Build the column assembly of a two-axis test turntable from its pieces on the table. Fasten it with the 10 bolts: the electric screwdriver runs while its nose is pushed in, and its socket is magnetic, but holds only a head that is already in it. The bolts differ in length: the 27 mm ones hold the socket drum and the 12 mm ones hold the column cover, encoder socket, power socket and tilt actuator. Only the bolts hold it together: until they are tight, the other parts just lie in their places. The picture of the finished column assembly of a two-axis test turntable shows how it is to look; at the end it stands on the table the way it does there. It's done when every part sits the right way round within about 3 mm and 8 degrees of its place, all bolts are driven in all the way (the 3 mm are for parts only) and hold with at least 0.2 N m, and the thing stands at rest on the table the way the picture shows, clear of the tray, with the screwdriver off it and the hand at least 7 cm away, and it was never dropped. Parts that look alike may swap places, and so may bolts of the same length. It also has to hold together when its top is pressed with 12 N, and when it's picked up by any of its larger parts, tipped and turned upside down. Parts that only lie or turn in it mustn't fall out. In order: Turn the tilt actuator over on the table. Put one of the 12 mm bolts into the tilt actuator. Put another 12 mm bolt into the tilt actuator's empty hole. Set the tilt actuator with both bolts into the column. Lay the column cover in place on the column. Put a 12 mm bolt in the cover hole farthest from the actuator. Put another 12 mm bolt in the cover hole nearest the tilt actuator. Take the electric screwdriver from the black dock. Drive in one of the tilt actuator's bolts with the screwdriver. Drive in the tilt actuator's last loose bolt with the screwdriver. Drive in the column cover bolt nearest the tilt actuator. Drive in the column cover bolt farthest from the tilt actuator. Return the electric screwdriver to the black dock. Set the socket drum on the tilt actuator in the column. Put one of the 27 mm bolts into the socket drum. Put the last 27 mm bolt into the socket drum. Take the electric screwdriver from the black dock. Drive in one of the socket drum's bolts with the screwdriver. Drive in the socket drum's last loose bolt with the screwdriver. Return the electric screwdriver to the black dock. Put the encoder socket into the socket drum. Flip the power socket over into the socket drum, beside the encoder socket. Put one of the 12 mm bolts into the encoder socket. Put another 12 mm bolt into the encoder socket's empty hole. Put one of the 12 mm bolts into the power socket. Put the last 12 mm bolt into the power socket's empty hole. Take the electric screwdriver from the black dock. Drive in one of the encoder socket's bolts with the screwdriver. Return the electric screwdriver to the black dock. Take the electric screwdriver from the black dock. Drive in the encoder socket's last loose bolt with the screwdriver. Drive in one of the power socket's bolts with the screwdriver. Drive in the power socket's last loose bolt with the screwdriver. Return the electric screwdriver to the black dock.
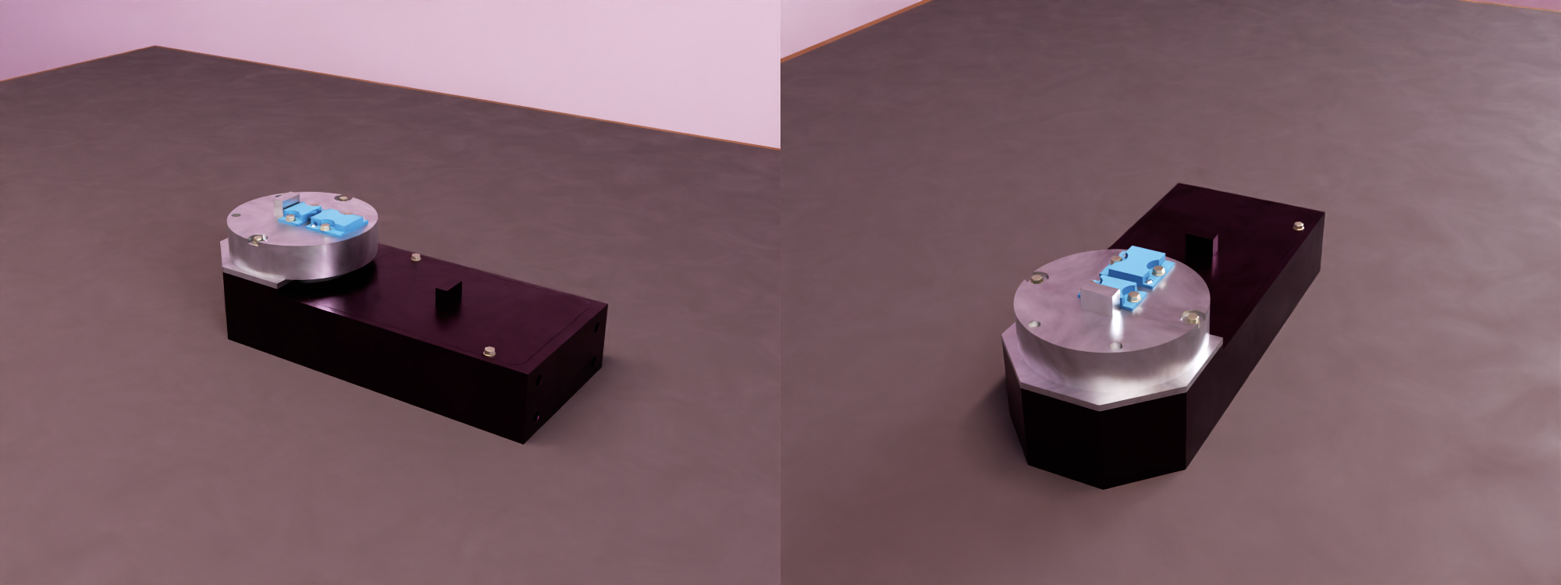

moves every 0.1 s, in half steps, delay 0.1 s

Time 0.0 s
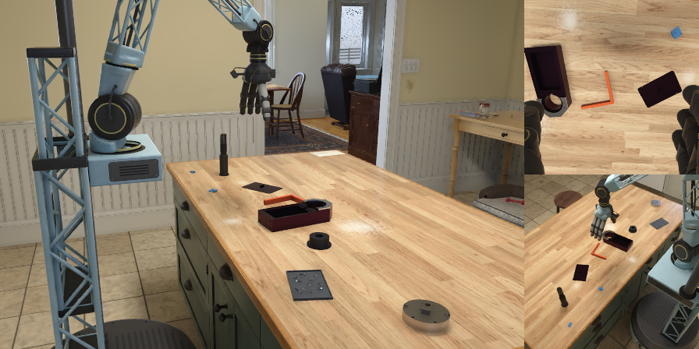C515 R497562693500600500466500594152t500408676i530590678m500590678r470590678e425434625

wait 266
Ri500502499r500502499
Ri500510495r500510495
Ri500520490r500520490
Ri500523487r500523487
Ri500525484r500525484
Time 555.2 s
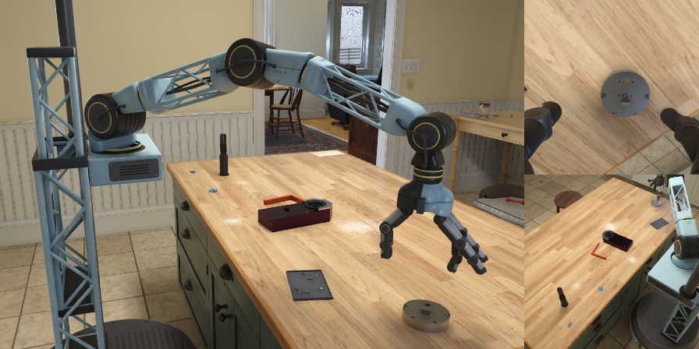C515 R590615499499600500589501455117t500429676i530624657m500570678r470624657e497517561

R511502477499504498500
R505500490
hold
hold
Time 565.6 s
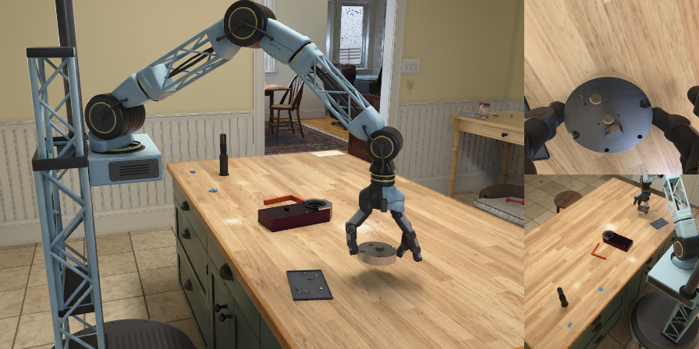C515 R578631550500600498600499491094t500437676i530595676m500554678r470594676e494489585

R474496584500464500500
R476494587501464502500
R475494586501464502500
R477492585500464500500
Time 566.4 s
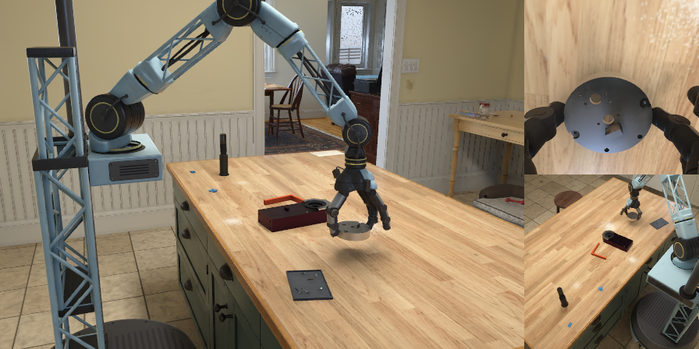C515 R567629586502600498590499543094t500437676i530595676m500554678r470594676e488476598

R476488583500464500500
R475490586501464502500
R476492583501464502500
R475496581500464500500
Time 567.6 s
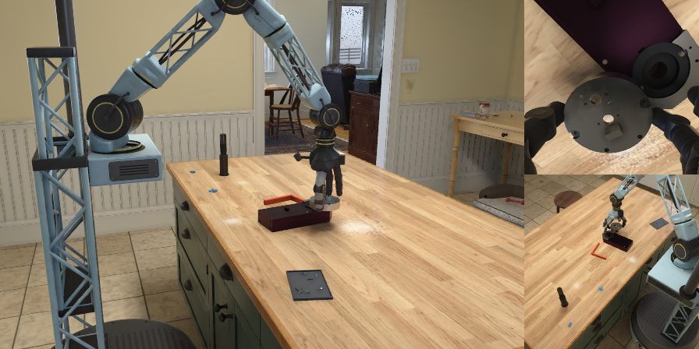C515 R552626638503600500531499595094t500437676i530595676m500554678r470594676e482467615

R482500565500472500500
R486502553502478499500
R490504537502484499500
R494504520500492500500
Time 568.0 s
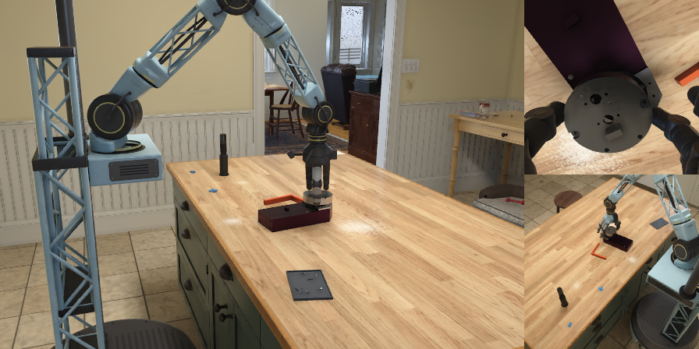C515 R548626653503600501510499599094t500437676i530595676m500554678r470594676e481467620

R499502510500496500500
hold
hold
hold
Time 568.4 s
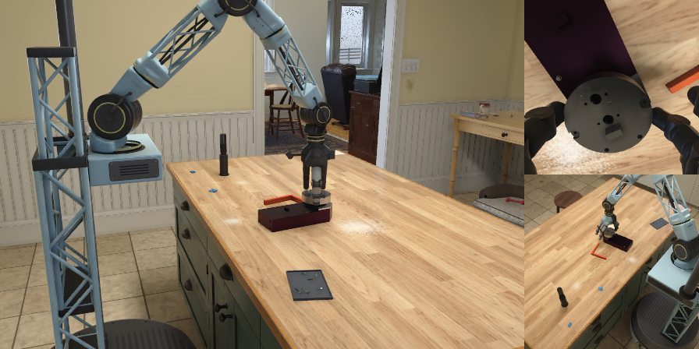C515 R548627656503600501506499600094t500437676i530595676m500554678r470594676e482467622

hold
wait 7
R498502501
R498506501
R498508501
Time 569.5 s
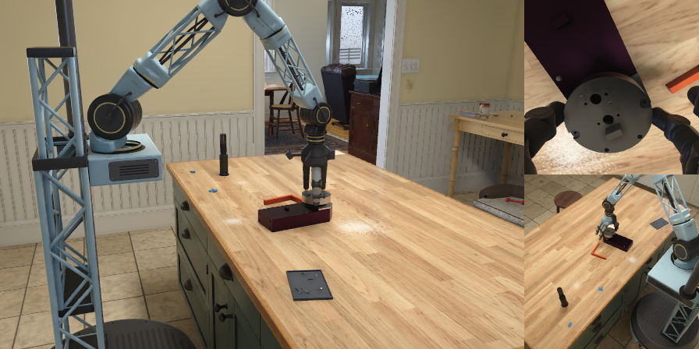C515 R548628656503600501506499600094t500437676i530595676m500554678r470594676e482467622

R498508501
R498506501
hold
hold
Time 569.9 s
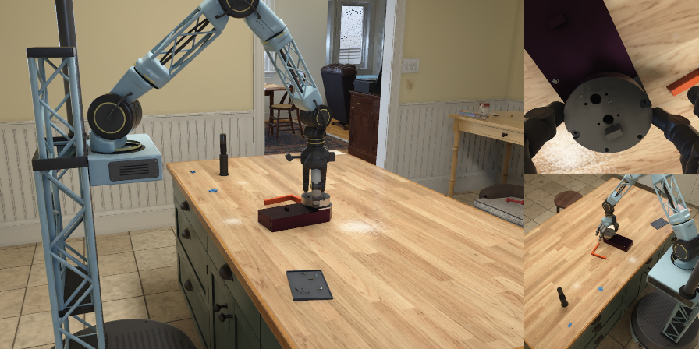C515 R548629656503600501506499600094t500437676i530595676m500554678r470594676e483468622

R499498498
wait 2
R500500500
hold
R500500500
R500500500
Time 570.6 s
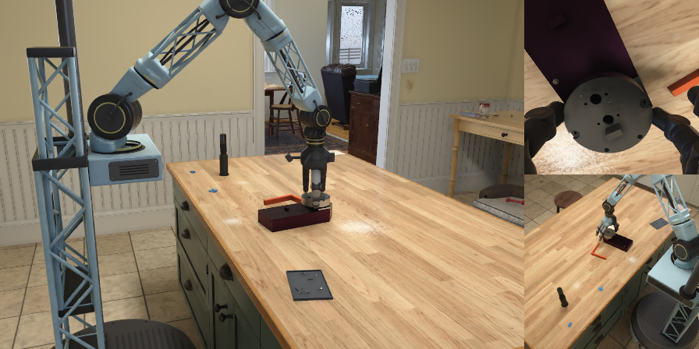C515 R547630656503600501506499600094t500437676i530595676m500554678r470594676e483469622

hold
R500500500
R499500498
R497500499
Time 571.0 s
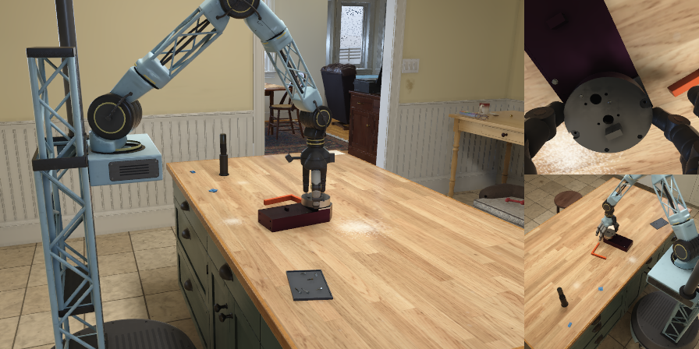C515 R548630656503600501506499600094t500437676i530595676m500554678r470594676e483469622

R498500501
R500500500
hold
R499500498
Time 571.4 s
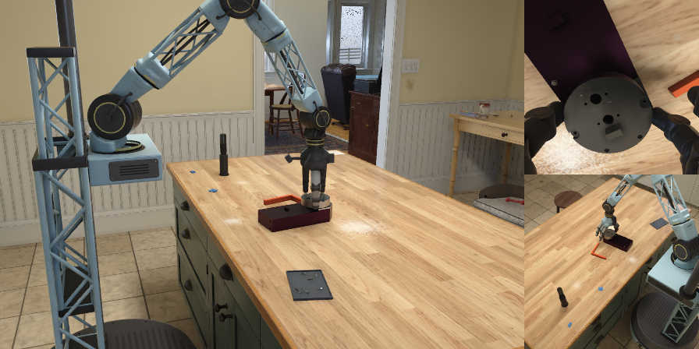C515 R547630656503600501506499600094t500437676i530595676m500554678r470594676e484469622

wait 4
R500500500t500506500m500490499
Rt500501500m500499500
Rt500499500m500501500
hold
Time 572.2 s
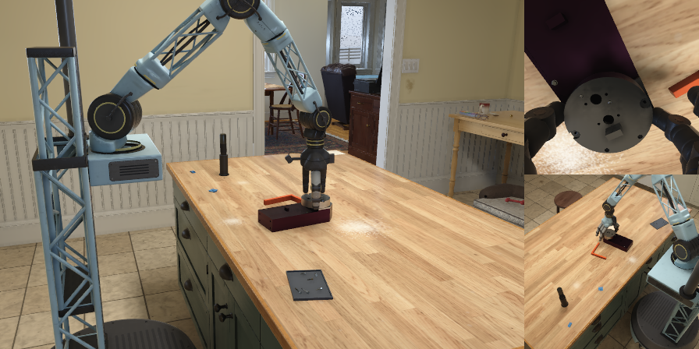C515 R547631656503600501506499600094t500437676i530595676m500554678r470594676e484469622

Rt500498500m500502500
Rt500495500i500505497m500504500r500506498
Rt500488500i500516491m500511500r500518491
Rt500487500i500520488m500513500r500520489
Ri500520488m500511500r500520486
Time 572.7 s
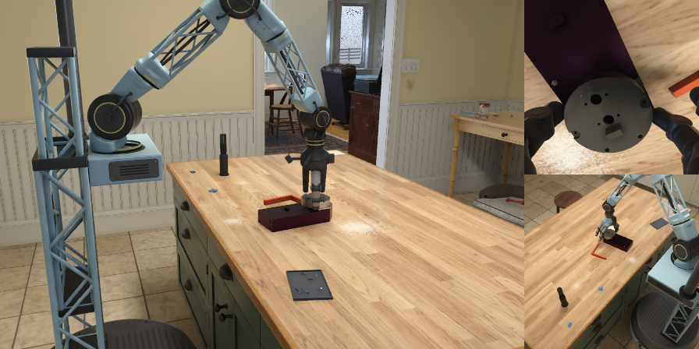C515 R547631656503600501506499600102t500432676i530599674m500558678r470601674e484469622

Ri500513491r500511491
R500496500t500498500i500510493m500503500r500510492
R498490501t500501500i500506495
R498480501i500505496r500504496
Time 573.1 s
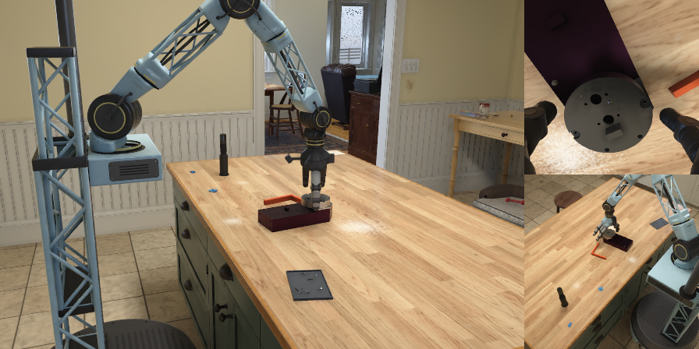C515 R547630656503600501506499600123t500422676i530620661m500569678r470620661e484469622

R500466500t500503500
R502458499t500503500r500501499
R503456501r500505496
R501464502t500503500r500505496
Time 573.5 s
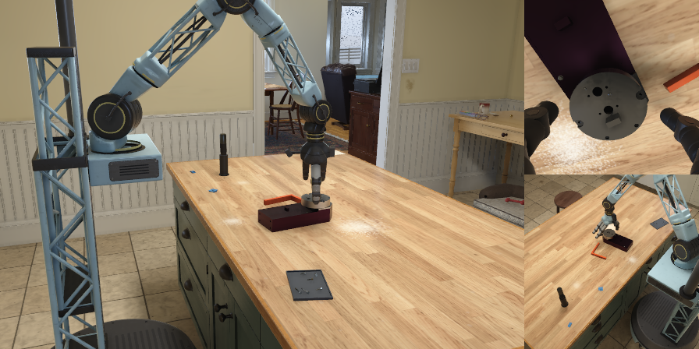C515 R547624656503600501506499600121t500425676i530625657m500569678r470620661e480465621

R500474500
R499484498
R499492498
hold
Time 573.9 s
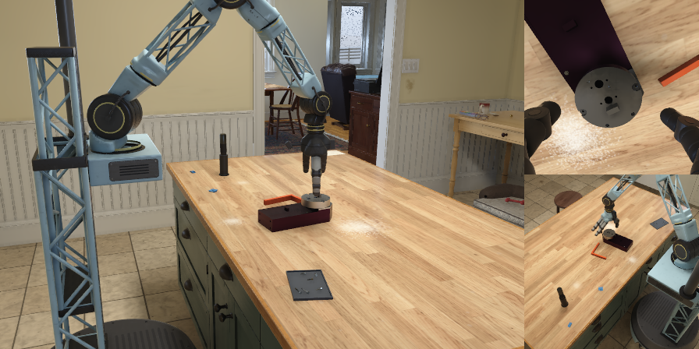C515 R547618656503600501506499600118t500428676i530625657m500569678r470624658e477462620

hold
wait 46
R501498497t500502500m500498500r500501499
R500494493t500505500m500494500
R497492483500504500500t500508500m500491500
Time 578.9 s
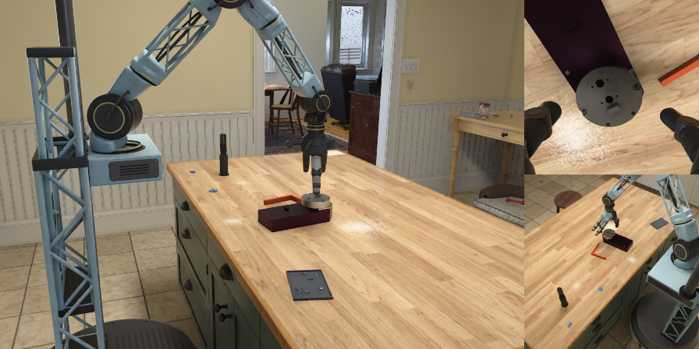C515 R547618656503600501506499600117t500428676i530625657m500569678r470623658e477462620

R493492466500508500500t500511500m500489500
R494498448500512500500m500488500
R493504427500516500500t500507500m500488500
R490510415501518502500t500505500m500488499
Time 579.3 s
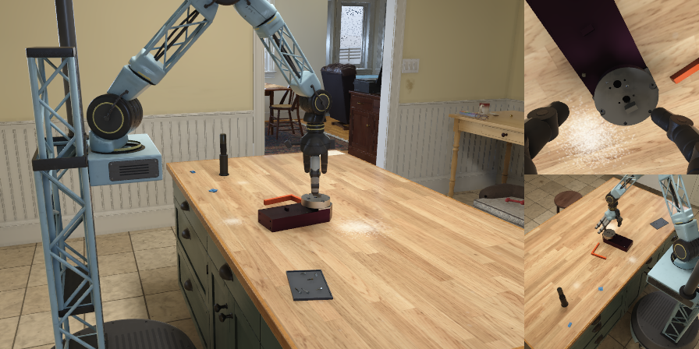C515 R546617647503600501513499599094t500438676i530625657m500556678r470623659e475460617

R484514406499520503500t500506500m500488494
R485518403498522501500t500508500m500488489
R485520403500522500500t500509500m500489485
R487522402500520500500t500509498m500490487
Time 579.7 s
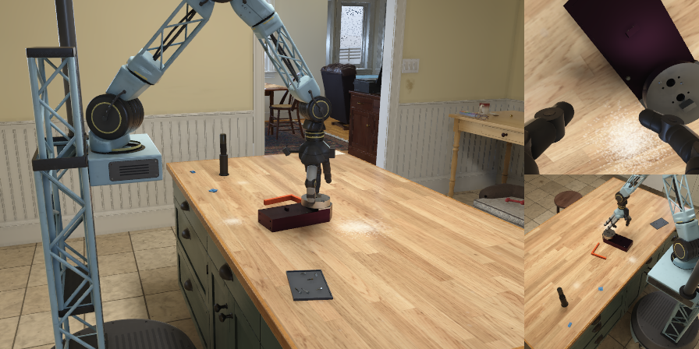C515 R543620628502600500528499596072t500445676i530625657m500540670r470623659e474459610

R490522400500520500500t500509493m500490492
R488522401498522501500t500510489m500490497
R487518402498522501500t500511485m500490500
R487516402498520501500t500511487m500489500
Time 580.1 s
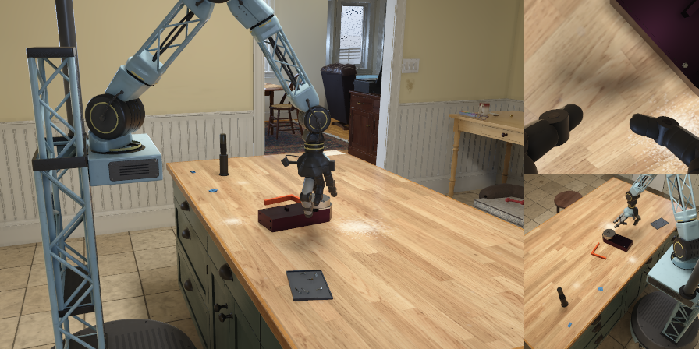C515 R541624607502600500542499591048t500457669i530625657m500528660r470623659e473460600

R488516404500520500500t500510491m500489500
R487518407500522500500t500507496m500493499
R487520407500522500500t500506499m500495499
R489520406498520501500t500505501m500496500
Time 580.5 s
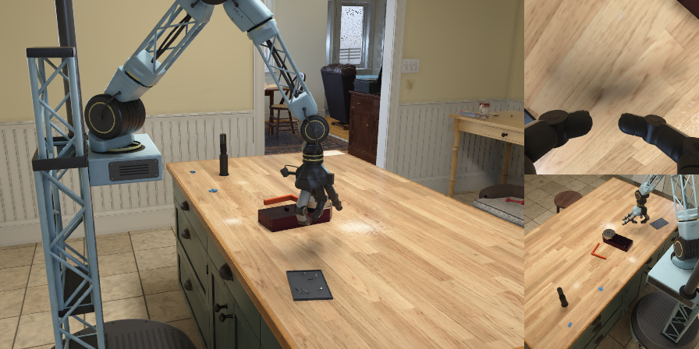C515 R538628587502600500556499583025t500468657i530625657m500517660r470623659e473462591

R487520402498520501500t500506501
R487518402500522500500t500508500
R487520402500522500500t500510500
R487522402500520500500
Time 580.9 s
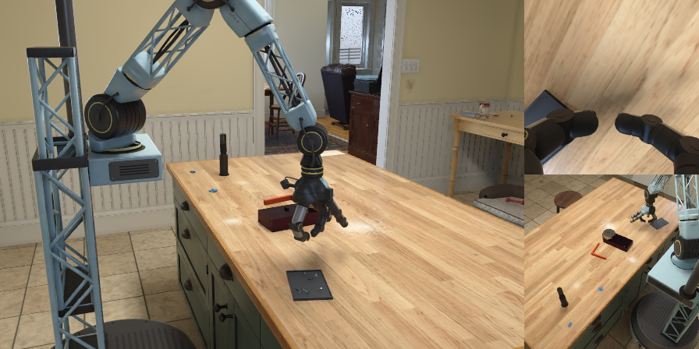C515 R536632566501600500568499573015t500475658i530625657m500514660r470623659e473466580

R487522407500520500500t500502499i500499501m500495498r500501499
R489518406500522500500t500504497i500496504m500488494r500498502
R488520404498522501500t500508495i500492507m500483490r500494505
R490520400498520501500i500491507m500487492r500491507
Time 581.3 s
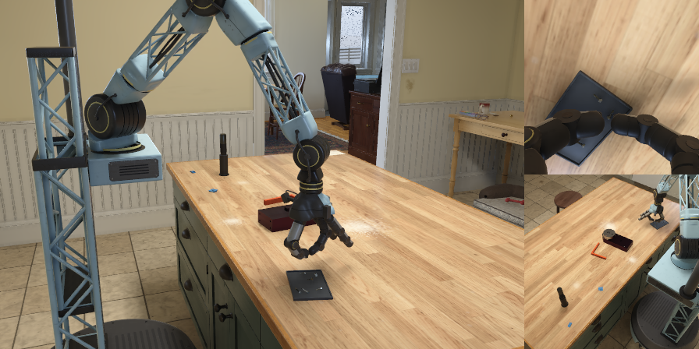C515 R533637546501600500578499562002t500481657i530623659m500507657r470621660e472471569

R491522405500520500500t500503502i500501499m500509505r500500499
R493522413500518500500i500506494r500509492
R492522430500516500500i500508493r500514489
R494520448500512500500
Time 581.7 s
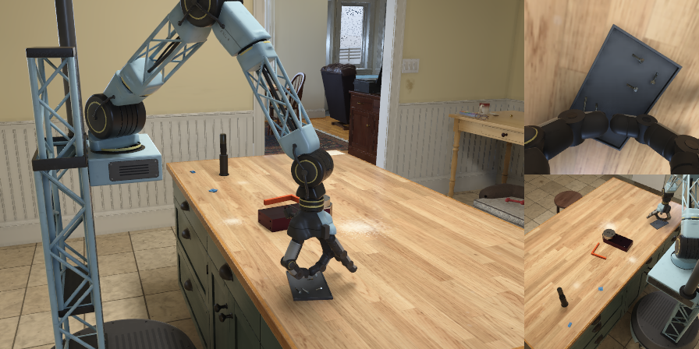C515 R531642527500600500586500550002t500485657i530621660m500510659r470617664e472477559

R495518465498508501500r500505496
R497514480r500501499
R500508496
R500502500499500498500
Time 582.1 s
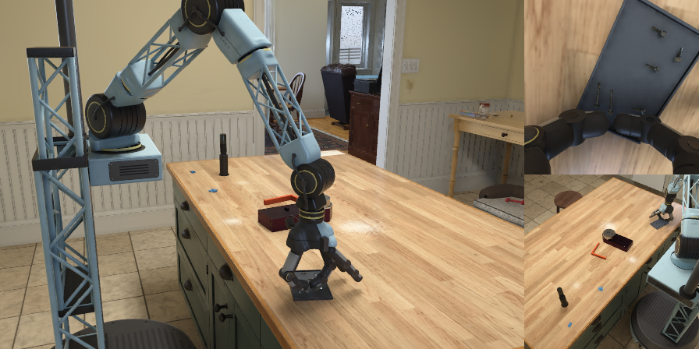C515 R530645520499600500589501546004t500485658i530624657m500512660r470625657e473482555

hold
hold
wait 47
R498502501
R498506501
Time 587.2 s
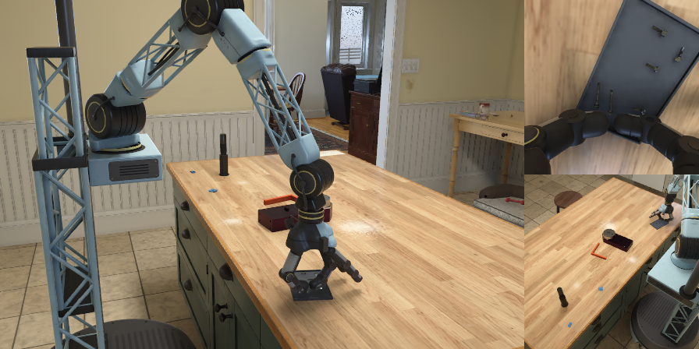C515 R530645521500600500589500546004t500485658i530624657m500513660r470624657e473482555

R498510501
R501510502
R501508502
hold
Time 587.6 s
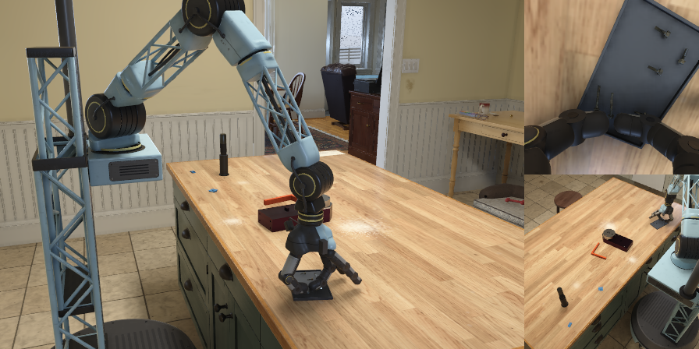C515 R530647521500600500589500546004t500485658i530624657m500513660r470624657e473483554

R501500502500496500500
R502500503500490500500
R505500504500484500500
R506500506500482500500
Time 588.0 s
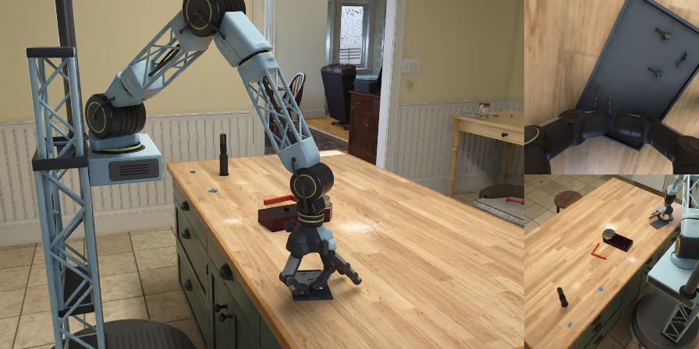C515 R531647521500600500587500549004t500485658i530624657m500513660r470624657e474483554

R506500506500480500500
R506500506500482500500
R504500502500486500500
R501498502500492500500
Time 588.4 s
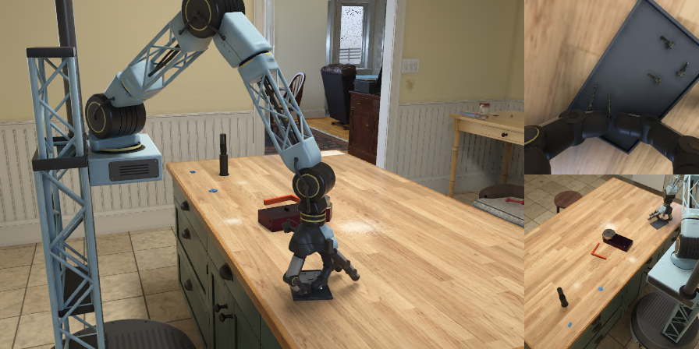C515 R532648522500600500580500561004t500485658i530624657m500513660r470624657e473484553

R500496500
R499492498
R499488498
R499488498
